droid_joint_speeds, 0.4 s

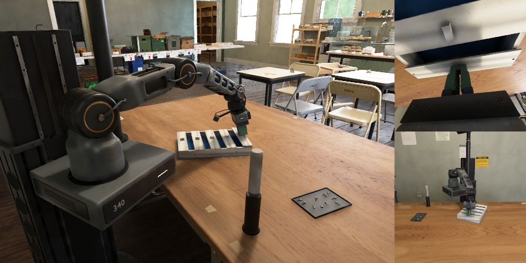R joints -78 73 45 -11 52 -134, 226 638 64, 19 15 -97, -61 79 0, 7. Torso joints 510. Base. Camera 621 -388 514, -49 79 -38, 85 52 -2

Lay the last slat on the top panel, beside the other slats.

[0.00, 0.00, 0.01, 0.00, -0.02, 0.01, 1.00, 0.000, 0.000, 0.000, 0.000]
